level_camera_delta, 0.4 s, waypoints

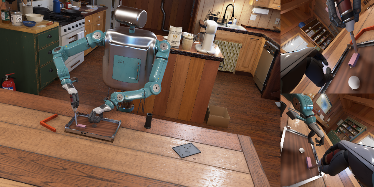R -317 771 1310, 16 95 -28, 54 -32 -78, 25, tips 15 24 124, 24 65 125, 6 64 125. L -185 837 1230, -27 91 -32, 59 42 69, 3, tips 18 -34 106, 18 -60 108, 6 -44 74. Base. Camera 911, 5 44 90, 99 -12 0

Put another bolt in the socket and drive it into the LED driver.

R501503499500500500485t502534487i498486495m500486494 L500500500t500499500i500500500m500500500 B500500500
